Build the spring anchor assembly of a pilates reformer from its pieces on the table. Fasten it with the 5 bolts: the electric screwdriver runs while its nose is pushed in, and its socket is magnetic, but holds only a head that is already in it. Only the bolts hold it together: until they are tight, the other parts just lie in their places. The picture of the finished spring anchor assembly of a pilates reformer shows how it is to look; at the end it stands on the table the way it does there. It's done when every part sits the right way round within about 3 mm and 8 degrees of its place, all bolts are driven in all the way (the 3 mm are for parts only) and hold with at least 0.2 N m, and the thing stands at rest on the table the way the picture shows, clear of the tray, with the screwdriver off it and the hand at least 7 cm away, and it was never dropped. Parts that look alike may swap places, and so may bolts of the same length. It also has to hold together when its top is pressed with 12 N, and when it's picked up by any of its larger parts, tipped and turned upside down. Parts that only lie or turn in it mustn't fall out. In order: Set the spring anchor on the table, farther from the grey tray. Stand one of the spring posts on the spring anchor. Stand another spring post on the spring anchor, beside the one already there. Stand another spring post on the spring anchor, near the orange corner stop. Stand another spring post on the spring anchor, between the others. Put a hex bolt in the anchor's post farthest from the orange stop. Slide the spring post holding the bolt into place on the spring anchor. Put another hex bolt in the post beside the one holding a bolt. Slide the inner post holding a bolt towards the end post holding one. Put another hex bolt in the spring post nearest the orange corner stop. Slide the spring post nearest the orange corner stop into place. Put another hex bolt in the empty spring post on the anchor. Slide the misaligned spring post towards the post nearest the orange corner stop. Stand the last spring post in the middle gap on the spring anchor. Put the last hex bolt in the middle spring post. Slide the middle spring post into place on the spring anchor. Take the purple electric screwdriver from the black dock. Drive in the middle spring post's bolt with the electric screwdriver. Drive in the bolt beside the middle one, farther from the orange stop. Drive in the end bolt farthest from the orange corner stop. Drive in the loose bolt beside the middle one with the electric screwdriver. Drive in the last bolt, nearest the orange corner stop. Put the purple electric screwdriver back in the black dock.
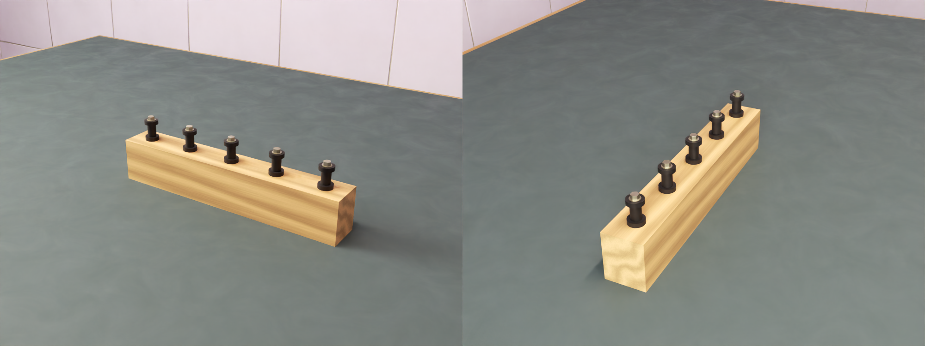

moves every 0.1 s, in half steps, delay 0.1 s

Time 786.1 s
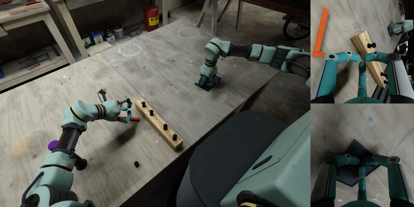C552 R564664411501600501417500556014t500485632i513507633m487507633e627599380 L461643353555565553546424546012t500514633i512493632m488493632e437597251

R498506494500506500500
R498504496
R500502498
Rt500500501
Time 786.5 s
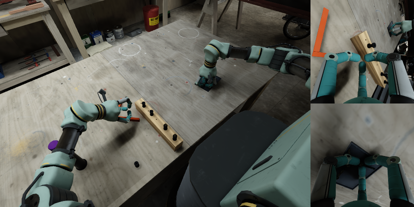C552 R564665411501600500420500560013t500485632i512507632m487507633e627600379 L461643353555565553546424546012t500514633i512493632m488493632e437597251

hold
Ri501501501 L502498498
hold
hold
Ri501502501
hold
hold
Rt500499501
Ri502501501
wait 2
Rt500499500
hold
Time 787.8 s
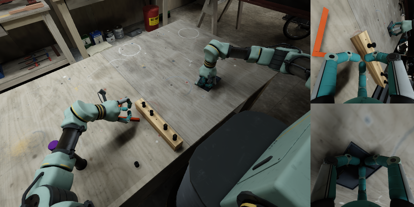C552 R564665411501600500420500560014t500485633i513508632m487507633e627600379 L461643353555565553546424546012t500514633i512493632m488493632e437597251

Ri502501501
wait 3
R500504498
Rt500499501
hold
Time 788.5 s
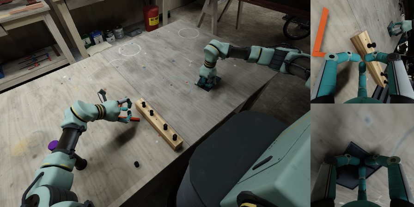C552 R564665411501600500420500560014t500485632i513507632m487507633e626600379 L461643353555565553546424546012t500514633i512493632m488493632e437597251

hold
Ri502501502
hold
hold
hold
Ri503502502
Rt500500501
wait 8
Rt500499500
Rt500500499i503502503
hold
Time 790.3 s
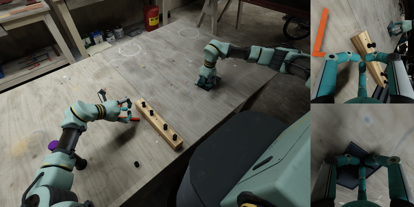C552 R564665411501600500420500560014t500485633i513507632m487507633e626600379 L461643353555565553546424546012t500514633i512493632m488493632e437597251

Rt500503500i499500502m503498500
Rt500505501i496498501m505498500
Ri496498500m505498500
Rt500504501i495497500m505497500
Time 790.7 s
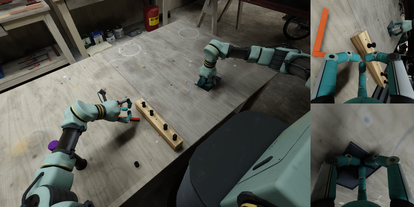C552 R564665411500600500420500560010t500487632i511507633m489506633e626600379 L461643353555565553546424546012t500514633i512493632m488493632e437597251

R504506498t500500499i498499498m502498498
Rt500502497i496497496m505497495
Rt500505496i493496494m507495494
Rt500506496m507495494
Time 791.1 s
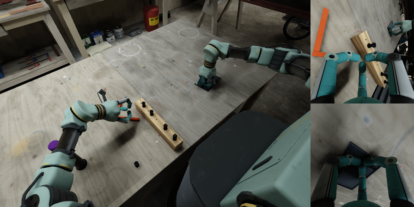C552 R564666411500600501420500560005t500489632i509505632m491505632e626601379 L461643353555565553546424546012t500514633i512493632m488493632e437597251

R502504496i494496496
R502506498
Rm506495496
hold
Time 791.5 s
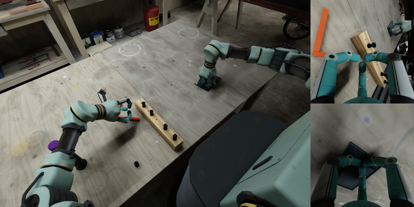C552 R564666411500600501420500560004t500489631i508505631m492505632e626601379 L461643353555565553546424546012t500514633i512493632m488493632e437597251

R504508498i495496497
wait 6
Re492516496
hold
hold
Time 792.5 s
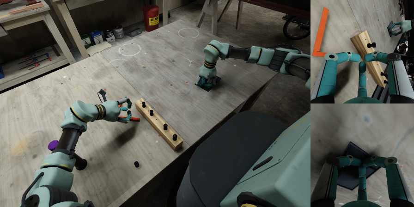C552 R564666411500600501420499560004t500489631i508505631m492505632e626601379 L461643353555565553546424546012t500514633i512493632m488493632e437597251

hold
Ri496495498
hold
hold
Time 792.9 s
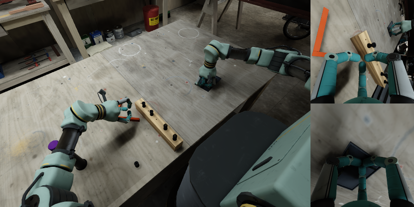C552 R564666411500600501420500560004t500489631i508505631m492505632e626602379 L461643353555565553546424546012t500514633i512493632m488493632e437597251

hold
hold
Rm505495496
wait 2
Rm505494496
Rt500506496
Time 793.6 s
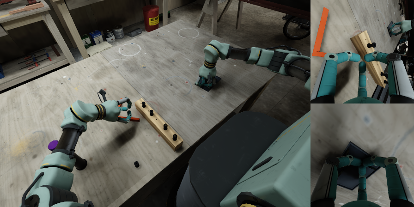C552 R564666411500600501420499560004t500489631i508505631m492505632e626602379 L461643353555565553546424546012t500514633i512493632m488493632e437597251

R502504496t500508495i494494496m508493494
R502500496t500507495m507493494
R502486498t500507496i496495497m506494495
R504466498t500506496i497496498m505495496
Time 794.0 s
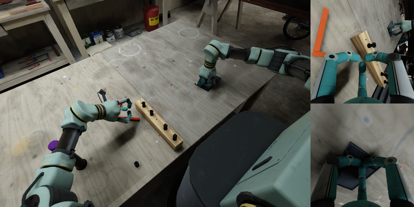C552 R563666411500600500420500560004t500489631i508505631m492504632e626602379 L461643353555565553546424546012t500514633i512493632m488493632e437597251

R504436500t500504497i499497499m503496497
R502406502502496500500i499497499
R494394496500486500500m503497497
R488398490498470502500
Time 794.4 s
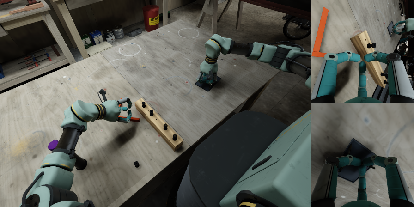C552 R564657411500600501419500559005t500489631i509505632m492505632e627598380 L461643353555565553546424546012t500514633i512493632m488493632e437597251

R475420483496448504500m503496497
R465446479496426506500t500505497i497497498
R459468475496408508500
R455480474498398510500
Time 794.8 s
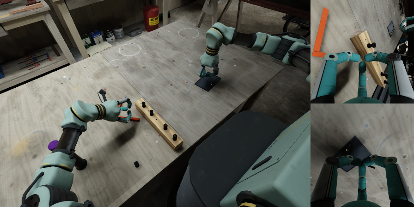C552 R560645409498600499406499535005t500489631i509505632m491505632e627591383 L461643353555565553546424546012t500514633i512493632m488493632e437597251

R455486472498394512500
R453484470498392514500
R453486470501392516500
R455486470501390516500
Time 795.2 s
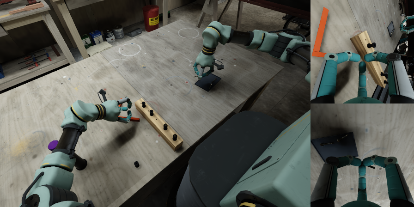C552 R553643405493600496402493481005t500489631i509505632m491505632e624588384 L461643353555565553546424546012t500514633i512493632m488493632e437597251

R455486472503390516500i498497498
R455484472505390518500
R455482474507392520500
R455484474507392520500
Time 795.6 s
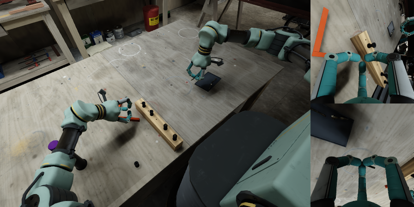C552 R545642401488599492429486431005t500489631i509505632m491505632e620586385 L461643353555565553546424546012t500514633i512493632m488493632e437597251

R455484472509392522500
R453486470509392522500
R451484470511394524500
R449486470513394524500
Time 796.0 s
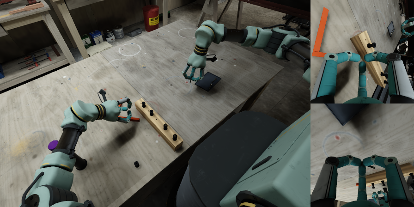C552 R538639397483598488480485403005t500489631i509505632m491505632e617584386 L461643353555565553546424546012t500514633i512493632m488493632e437597251

R451486472513394526500m503496498
R451486472515394526500
R455486474515394528500
R453486474517394527500
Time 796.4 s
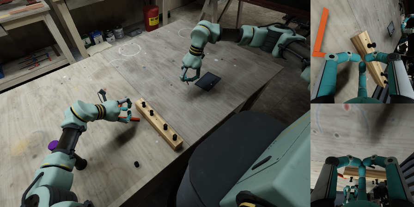C552 R530638393479596484536492407005t500489631i509505632m491505632e612583387 L461643353555565553546424546012t500514633i512493632m488493632e437597251

R453484474519396529500
R455484472519396529500m502496497
R453486472519400533500t500504497
R451484470515406540500
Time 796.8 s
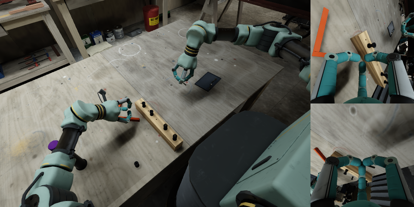C552 R522636389474595480579509439005t500489631i509505632m491505632e608581387 L461643353555565553546424546012t500514633i512493632m488493632e437597251

R445484466510416548500
R439482462500426558500t500505497m503496497
R433484458494436566500t500506497i497496498
R428486456488446572500
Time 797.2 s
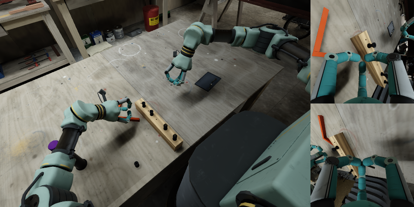C552 R513633384463588470592532480005t500489631i509505632m491504632e605583387 L461643353555565553546424546012t500514633i512493632m488493632e437597251

R424486455487452578500t500505497
R422484455489458582500i498496498
R420482455491462584500t500504497i498497498m503496498
R421480459493468586500
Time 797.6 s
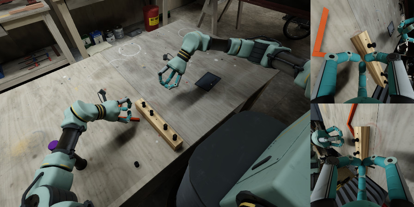C552 R499630376439562451571570501005t500489632i509505633m491505632e603597383 L461643353555565553546424546012t500514633i512493632m488493632e437597251

R418480457495472588500m502497498
R418480455497476588500
R422488455499482582500t500504498
R428500456498488572500i499497498
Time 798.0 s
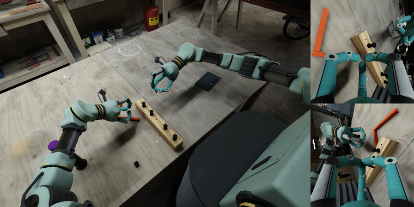C552 R488627370427534441538592506005t500489632i509505633m491505632e598608378 L461643353555565553546424546012t500514633i512493632m488493632e437597251

R441516462500494552500
R453528466499498534500
R467530473
R477526479500500508500t500504497i498497498
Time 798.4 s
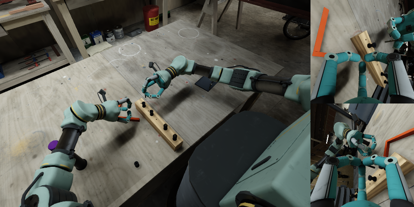C552 R478629365423513438511599507005t500489632i509505632m491505632e588618370 L461643353555565553546424546012t500514633i512493632m488493632e437597251

R488516486
hold
Rt500505497m503496497
Ri497497498
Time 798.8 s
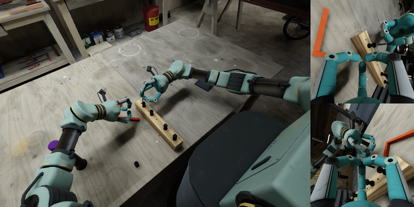C552 R476632363423512438509599507005t500489631i509505632m491505632e585620367 L461643353555565553546424546012t500514633i512493632m488493632e437597251

hold
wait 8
Ri498497498
hold
hold
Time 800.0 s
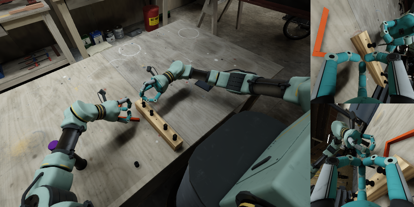C552 R476632363423512438509599507005t500489631i509505632m491505632e585620367 L461643353555565553546424546012t500514633i512493632m488493632e437597251

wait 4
Rt500504498
hold
Ri498496498
Rt500504497m503497498
hold
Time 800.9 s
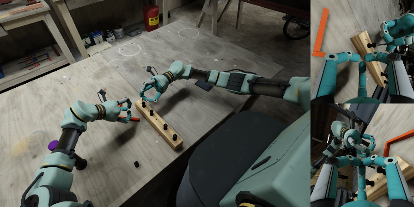C552 R476632363423512438509599507005t500489632i509505632m491504632e585620367 L461643353555565553546424546012t500514633i512493632m488493632e437597251

Ri498497498m502497498
hold
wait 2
Rm503496498
hold
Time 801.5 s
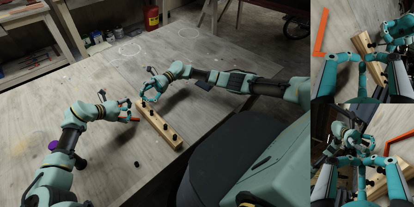C552 R476632363423512438509599507005t500489631i509505632m491505632e585620367 L461643353555565553546424546012t500514633i512493632m488493632e437597251

hold
hold
hold
Rm502497497
hold
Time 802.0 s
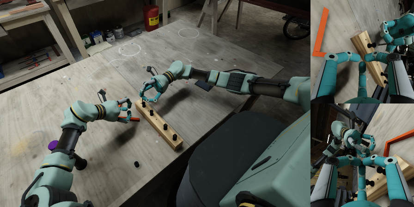C552 R476632363423512438509599507005t500489632i509505632m491504633e585620367 L461643353555565553546424546012t500514633i512493632m488493632e437597251

Rt500504498
hold
Rt500505497m503496497
Ri497497498
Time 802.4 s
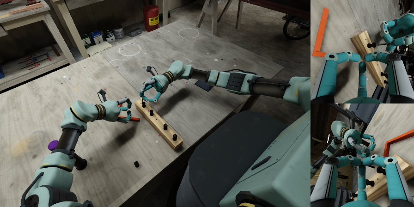C552 R476632363423512438509599507005t500489632i509505632m491505632e585620367 L461643353555565553546424546012t500514633i512493632m488493632e437597251

hold
hold
Rm503496498
hold
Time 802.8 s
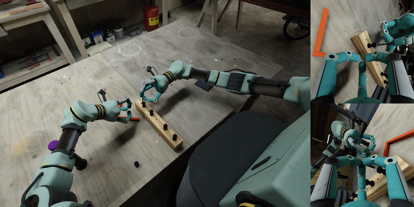C552 R476632363423512438509599507005t500489632i509505632m491505632e585620367 L461643353555565553546424546012t500514633i512493632m488493632e437597251

hold
Rt500504498i498497498
Rm502497498
hold
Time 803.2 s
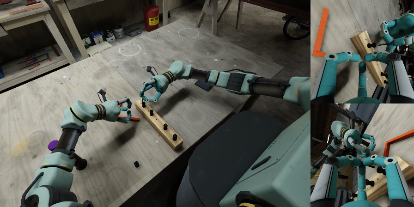C552 R476632363423512438509599507005t500489632i509505633m491505632e585620367 L461643353555565553546424546012t500514633i512493632m488493632e437597251

hold
Ri499497498
hold
Rt500503498
hold
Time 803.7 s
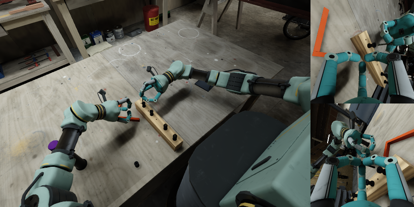C552 R476632363423512438509599507005t500489632i509505632m491505632e585620367 L461643353555565553546424546012t500514633i512493632m488493632e437597251

Rt500504498
Rt500504497i498497498
hold
hold
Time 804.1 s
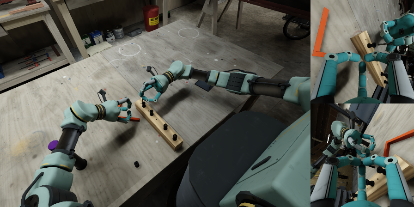C552 R476632363423512438509599507005t500489632i509505632m491505632e585620367 L461643353555565553546424546012t500514633i512493632m488493632e437597251

Ri497497498
Rt500505497m503496497
hold
hold
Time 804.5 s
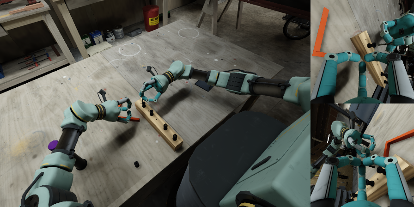C552 R476632363423512438509599507005t500489632i509505632m491505632e585620367 L461643353555565553546424546012t500514633i512493632m488493632e437597251

Rt500504497
hold
Rt500504498
hold
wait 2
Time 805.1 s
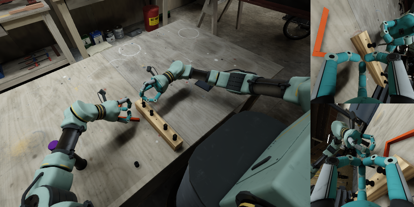C552 R476632363423512438509599507005t500489632i509505632m491504632e585620367 L461643353555565553546424546012t500514633i512493632m488493632e437597251

hold
Ri498497498
Rm502497498
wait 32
Rt500504497
hold
hold
hold
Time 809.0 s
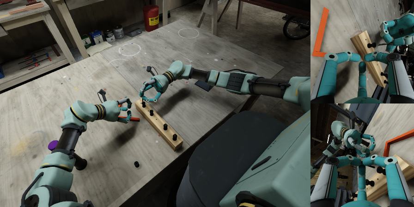C552 R476632363423512438509599507005t500489632i509505632m491505632e585620367 L461643353555565553546424546012t500514633i512493632m488493632e437597251

Rm503496497
Rt500505497
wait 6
Rt500504497
hold
hold
hold
Rt500505497
Ri497496497
hold
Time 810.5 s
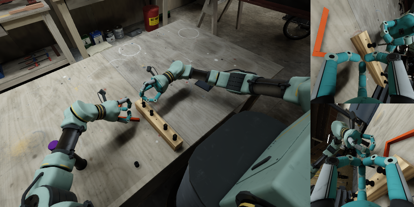C552 R476632363423512438509599507005t500489631i509505632m491504632e585620367 L461643353555565553546424546012t500514633i512493632m488493632e437597251

hold
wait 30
Ri497497498m503495497
hold
hold
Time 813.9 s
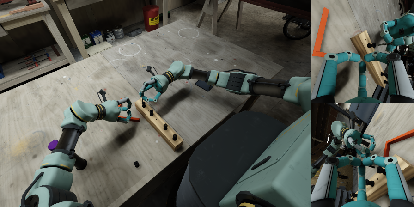C552 R476632363423512438509599507005t500489631i509505632m491504632e585620367 L461643353555565553546424546012t500514633i512493632m488493632e437597251

hold
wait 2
Rm503496497
Rt500504498
hold
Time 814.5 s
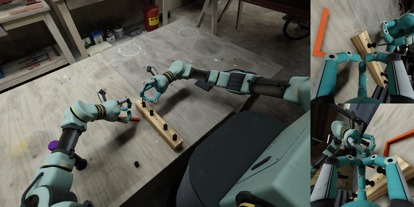C552 R476632363423512438509599507005t500489631i509505632m491504632e585620367 L461643353555565553546424546012t500514633i512493632m488493632e437597251

Ri498496498
hold
hold
Ri498497498
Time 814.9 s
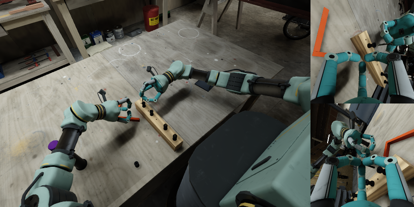C552 R476632363423512438509599507005t500489632i509504632m491504632e585620367 L461643353555565553546424546012t500514633i512493632m488493632e437597251

hold
Rm503497497
hold
hold
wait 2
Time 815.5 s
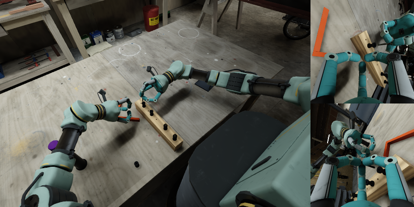C552 R476632363423512438509599507005t500489632i509504632m491504632e585620367 L461643353555565553546424546012t500514633i512493632m488493632e437597251

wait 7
Rm502496498
hold
hold
hold
Rm503497498
hold
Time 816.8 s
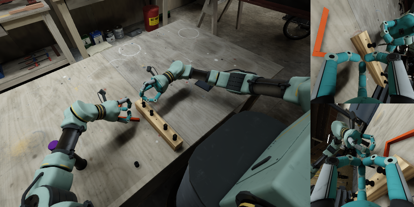C552 R476632363423512438509599507005t500489632i509504632m491504632e585620367 L461643353555565553546424546012t500514633i512493632m488493632e437597251

hold
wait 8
R504498500
R506500500
R506502502
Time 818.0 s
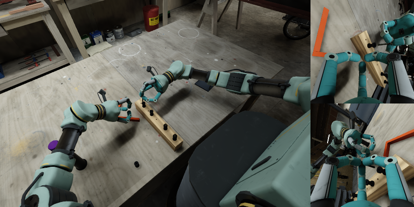C552 R476632363423512438509599507005t500489632i509504632m491504632e585620367 L461643353555565553546424546012t500514633i512493632m488493632e437597251

R506504502
R504504502
R502506500
R502508498
